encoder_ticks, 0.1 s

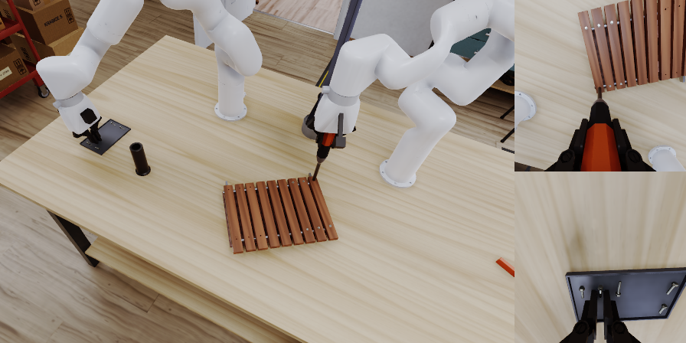R joints -24 30 -21 113 22 50 36, 438 -658 30, -2 17 -98, -100 7 4, 8. L joints 42 -30 8 144 5 66 -110, 262 78 232, -1 -1 -100, 40 -92 0, 30. Camera 958 134 887, -59 -21 -78, -42 90 8
1775,2386,1814,3329,2296,2611,2453,8,2524,1712,2140,3682,2105,2795,801,30

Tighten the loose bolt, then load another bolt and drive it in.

1773,2388,1815,3330,2298,2609,2450,0,2524,1711,2139,3694,2107,2782,799,0
